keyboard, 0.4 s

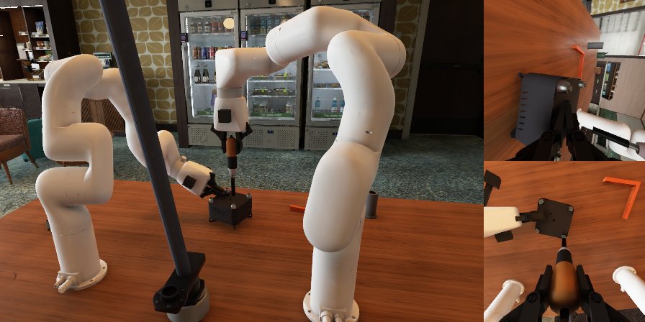R -38 283 965, 0 100 0, 94 0 -35, 34. L -96 484 1062, 86 46 -22, 45 -89 -11, 4. Camera 582, -1 33 94, 100 2 0

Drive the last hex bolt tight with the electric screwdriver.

R> x34 L> z2
